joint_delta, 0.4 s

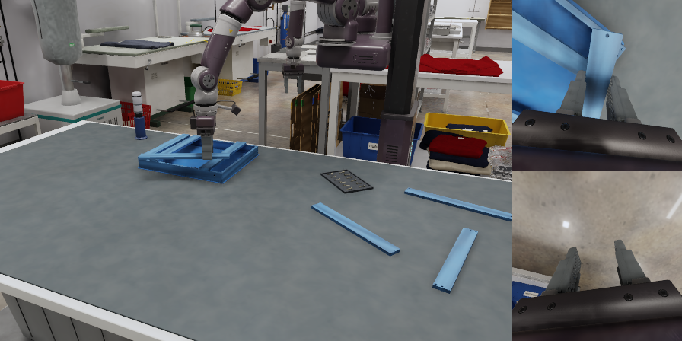R joints 24 52 25 97 2 6 34, 382 -329 100, 0 0 -100, 87 50 0, 50. L joints 53 64 24 63 -1 28 -27, 341 559 83, 0 1 -100, -42 91 1, 32. Torso joints 825. Base. Camera -286 1623 532, 37 -85 -38, -92 -40 0

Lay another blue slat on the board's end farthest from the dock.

R500500500500501500499500 L458403586628501385774490 B500500500
